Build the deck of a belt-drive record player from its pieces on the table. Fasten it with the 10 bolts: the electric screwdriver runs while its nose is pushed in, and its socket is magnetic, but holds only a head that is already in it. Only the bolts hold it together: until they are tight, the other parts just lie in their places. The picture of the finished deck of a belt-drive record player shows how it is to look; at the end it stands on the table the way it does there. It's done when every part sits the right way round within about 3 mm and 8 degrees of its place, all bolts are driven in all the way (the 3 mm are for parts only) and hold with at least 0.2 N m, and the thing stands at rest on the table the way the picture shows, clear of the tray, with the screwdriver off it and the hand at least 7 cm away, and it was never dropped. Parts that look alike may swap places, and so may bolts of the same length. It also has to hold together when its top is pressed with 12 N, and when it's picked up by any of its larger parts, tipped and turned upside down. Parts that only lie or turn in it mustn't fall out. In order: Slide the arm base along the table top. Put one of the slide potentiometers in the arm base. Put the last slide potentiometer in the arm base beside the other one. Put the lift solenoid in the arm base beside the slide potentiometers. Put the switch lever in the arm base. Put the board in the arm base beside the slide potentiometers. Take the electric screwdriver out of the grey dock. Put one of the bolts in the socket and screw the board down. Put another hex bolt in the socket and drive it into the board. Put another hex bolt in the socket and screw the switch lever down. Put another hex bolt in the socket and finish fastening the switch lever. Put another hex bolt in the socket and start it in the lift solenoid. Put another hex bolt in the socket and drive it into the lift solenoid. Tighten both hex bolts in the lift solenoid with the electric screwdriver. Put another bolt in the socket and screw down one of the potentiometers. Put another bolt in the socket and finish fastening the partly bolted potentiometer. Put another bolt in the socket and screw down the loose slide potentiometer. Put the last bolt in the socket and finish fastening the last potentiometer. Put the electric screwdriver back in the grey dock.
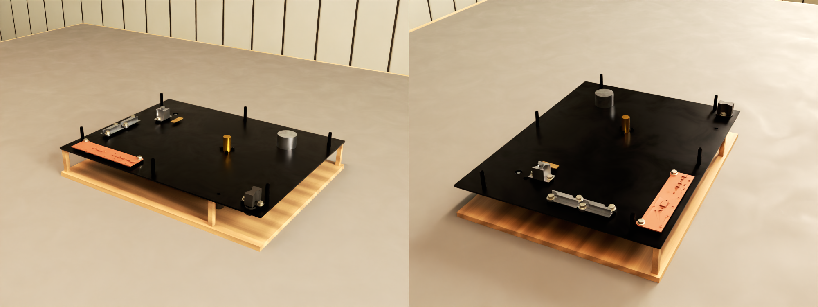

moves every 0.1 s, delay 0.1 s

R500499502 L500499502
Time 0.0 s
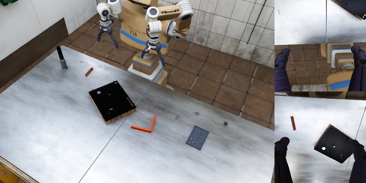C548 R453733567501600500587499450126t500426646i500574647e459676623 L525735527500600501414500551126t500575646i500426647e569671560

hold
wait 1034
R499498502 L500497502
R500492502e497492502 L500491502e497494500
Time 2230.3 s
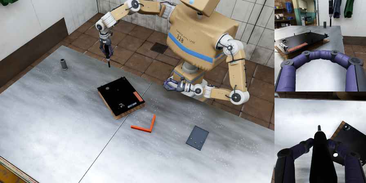C548 R450764576505600496586494449022t500481645i500520646e494690607 L547789526404503527527500596000t500506630i500496630e655765477

hold
hold
hold
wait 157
L502499498496500500500
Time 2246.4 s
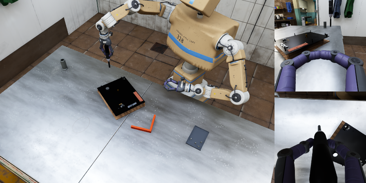C548 R450764576505600497586494449022t500481645i500520646e494690607 L547789526404503527527500596000t500506630i500496630e655765477

L505499494489501499500
L507498487480502499500t500496498i500506497
L509498479472503498500t500496497i500507496
L511498474465504498500t500496498i500506497
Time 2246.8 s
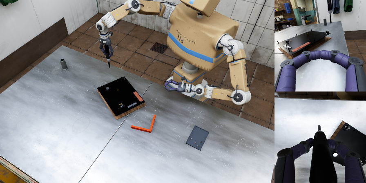C548 R450764576505600497586494449022t500481645i500520646e494690607 L549789522404509527529520594000t500506630i500496630e658759472

L512498473462506498500t500495497i500507496
L512499474462508497500
L512499476463509497500i500508495
L512498477463511497500t500496497i500506496
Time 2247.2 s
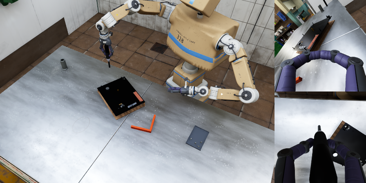C548 R450764576505600497586494449022t500481645i500520646e494690607 L553790510407527526537565566000t500506630i500496630e663746466

L513498475463513497500t500499499i500502498
L513499474464515497500t500503500i500496500e506471491
L513499475464516496500t500505500i500494500
L512498475465517496500i500494501
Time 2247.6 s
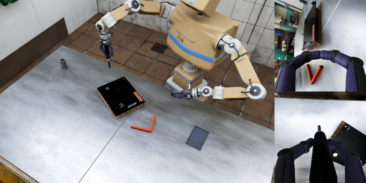C548 R450764576505600497586494449022t500481645i500520646e494690607 L559790499413543524547587515000t500508630i500494630e667735462

L512497474466518496500
L512498474467520496500
L511498475468522495500i500499500
L510498475469523495500t500501500i500499500
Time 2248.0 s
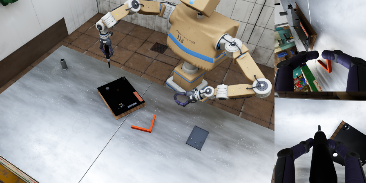C548 R450764576505600497586494449022t500481645i500520646e494690607 L564790487422559522547578459004t500511630i500490631e669727461

L511498473469524495500
L511497474470526494500i500499500
L512497475472526494500
L512498475473527494500t500501500i500499500
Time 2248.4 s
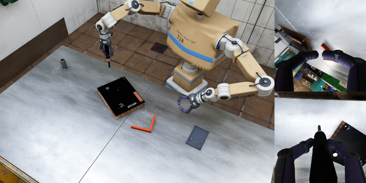C548 R450764576505600497586494449022t500481645i500520646e494690607 L568790475433572519527546416006t500512630i500489631e668722460

L513499475474529494500
L512499475475530493500i500499500e484488494
L511499476476531493500
L511497476477532493500
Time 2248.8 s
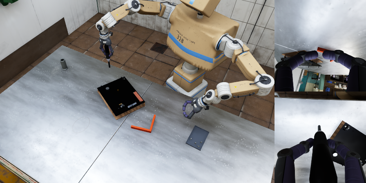C548 R450764576505600497586494449022t500481645i500520646e494690607 L573790464447583515488510401007t500512630i500488631e663718459

L510497476479532492500
L510498474480534492500t500501501i500499500
L509500474482534492500
L510500473483535491500t500501500
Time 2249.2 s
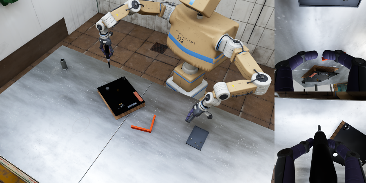C548 R450764576505600497586494449022t500481645i500520646e494690607 L578790453461592511443486419009t500513630i500487631e656714457

L511500473484536490500
L511499474486536491500
L511499474488537490500e468486500
Re500501497 L511500475489537490500t500501500i500499500
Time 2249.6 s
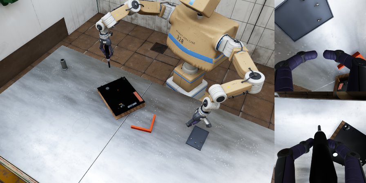C548 R450764576505600497586494449022t500481645i500520646e494690607 L582790441478597507409482462010t500514630i500487631e645709457

L510500475490537490500
L509503478492534490500
L509513481495528491500
L506519486497520494500
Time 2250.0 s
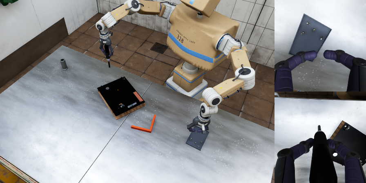C548 R450764576505600497586494449022t500481645i500520646e494690607 L587792431494600502401494514011t500514630i500486631e632706458

L505527492498513496500
L504528497498507498500
L503523500
L502514502
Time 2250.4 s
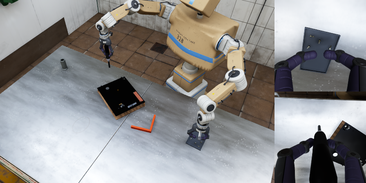C548 R450764576505600497586494449022t500481645i500520646e494689607 L589804427500600501405500531011t500514630i500486631e627712459

hold
hold
hold
L501499501
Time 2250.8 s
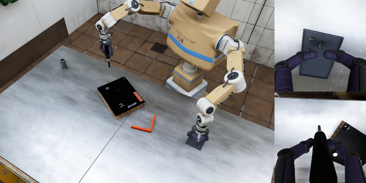C548 R450764576505600497586494449022t500481645i500520646e494689607 L589806427499600500405499530011t500514630i500486631e627712459

hold
hold
L501498502
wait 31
L501502502500502500500
L502508502500505500500t500499500i500501500
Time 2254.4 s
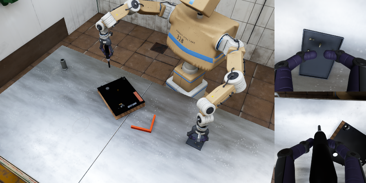C548 R450764576505600497586494449022t500481645i500520646e494689607 L589806427499600500405499531011t500514630i500486631e627713459

L502512502500506500500
L501512502500506500500
L501511501500505500500
L502509501
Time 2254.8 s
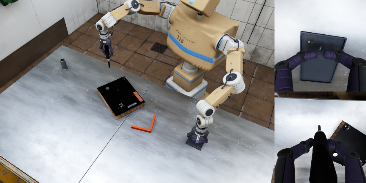C548 R450764576505600497586494449022t500481645i500520646e494689607 L589812427500600501408499538010t500514630i500487631e626716459

L501505501
hold
hold
hold
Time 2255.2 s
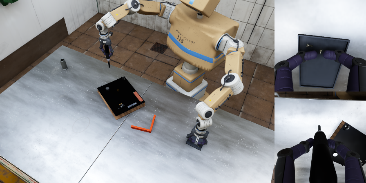C548 R450764576505600497586494449022t500481645i500520646e494689607 L589814427500600501408499540010t500514630i500487631e625717459

L501498502
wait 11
L501500501
hold
L501500502
L501500502
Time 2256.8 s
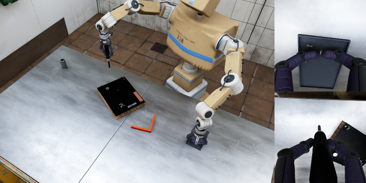C548 R450764576505600497586494449022t500481645i500520646e494689607 L589814427500600501408499539010t500514630i500487631e625718459

L502501502
L501498502
hold
hold
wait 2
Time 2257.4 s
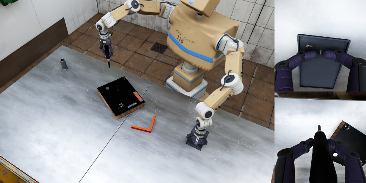C548 R450764576505600497586494449022t500481645i500520646e494690607 L589815427500600501408499539009t500514630i500487631e625717459

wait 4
Lt500496500i500505500
hold
Lt500496500i500505500
Lt500496500i500505500
Li500504500
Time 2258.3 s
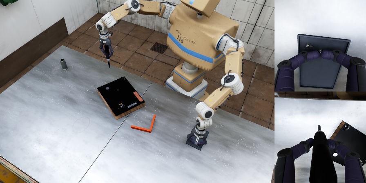C548 R450764576505600497586494449022t500481645i500520646e494689607 L589815427500600501408499539000t500509630i500493631e625717459

Lt500496500i500503500
Lt500500499i500502498
Li500503497
Lt500500498
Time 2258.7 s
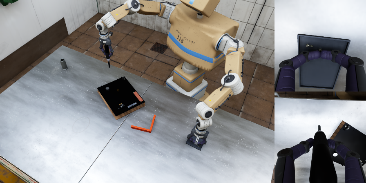C548 R450764576505600497586494449022t500481645i500520646e494689607 L589814427500600501408499539000t500508630i500494630e625717459

L501499501t500498499i500504499
Li500503499
Ri500458475 L501499502
hold
